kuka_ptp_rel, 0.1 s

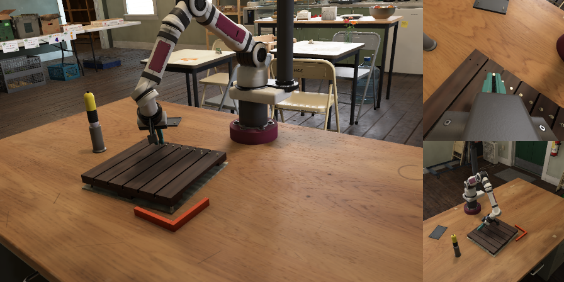R joints 7 49 95 -52 79 130, 316 -152 66, -47 -40 -79, -64 77 0, 6. Camera 1049 673 506, -71 -59 -38, -62 78 -7

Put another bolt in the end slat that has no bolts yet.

PTP_REL {A1 0.00, A2 0.04, A3 0.10, A4 0.07, A5 -0.15, A6 0.12}
GRIP(0.0)
